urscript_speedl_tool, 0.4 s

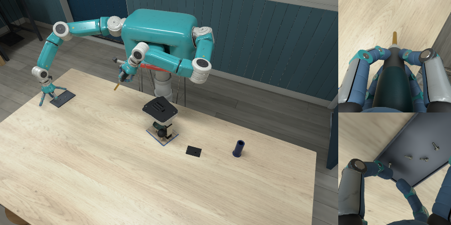R -793 1043 1095, 0 100 0, 80 0 -60, 12, tips 0 -12 111, 96 0 108, 0 13 111, -96 0 109. L -256 757 954, -54 83 15, -64 -53 55, 22, tips 0 17 123, 16 0 123, 0 -19 122, -18 0 122. Base. Camera 1079, -1 74 67, 100 1 0

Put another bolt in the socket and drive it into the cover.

speedl(in_tool([-0.021, -0.003, 0.003, -0.01, 0.01, -1.41]), a=5) # right
rq_move(231) # right
set_thumb([0.000, 0.000, 0.000]) # right
set_index([0.000, 0.000, 0.000]) # right
set_middle([0.000, 0.000, 0.000]) # right
set_ring([0.000, 0.000, 0.000]) # right
speedl(in_tool([0.000, 0.000, 0.000, 0.00, 0.00, 0.00]), a=5) # left
rq_move(240) # left
set_thumb([0.000, 0.000, 0.000]) # left
set_index([0.000, 0.000, -0.002]) # left
set_middle([0.000, 0.000, -0.002]) # left
set_ring([0.000, 0.000, 0.000]) # left
set_base([0.000, 0.000, 0.000])
